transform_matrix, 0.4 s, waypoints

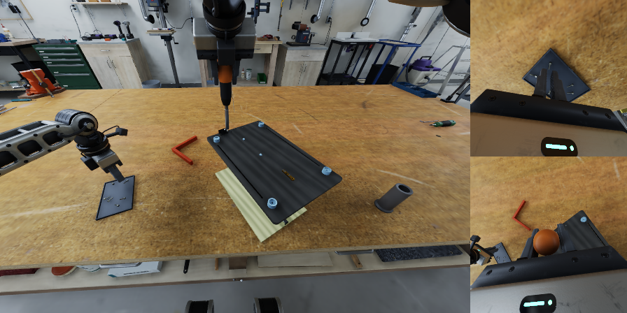R 547 8 331, 50 3 -87, 7 -100 0, 34. L 487 382 40, 0 0 -100, -62 -78 0, 9. Base. Head -2 42. Camera 124 -3 450, 74 -3 -67, -3 -100 0
right matrix: 0.864 0.069 0.498 0.547 0.060 -0.998 0.034 0.008 0.500 0.001 -0.866 0.331; gripper: 0.034
left matrix: 0.784 -0.620 -0.002 0.487 -0.620 -0.784 0.001 0.382 -0.003 0.000 -1.000 0.040; gripper: 0.009
base: 0.000 0.000 0.000
head: -0.034 0.734

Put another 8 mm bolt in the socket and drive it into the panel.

right matrix: 0.863 0.070 0.500 0.545 0.062 -0.998 0.032 0.008 0.501 0.003 -0.866 0.323; gripper: 0.025
left matrix: 0.784 -0.621 -0.001 0.487 -0.621 -0.784 0.001 0.382 -0.002 0.000 -1.000 0.018; gripper: 0.010
base: -0.001 0.000 0.000
head: -0.035 0.734
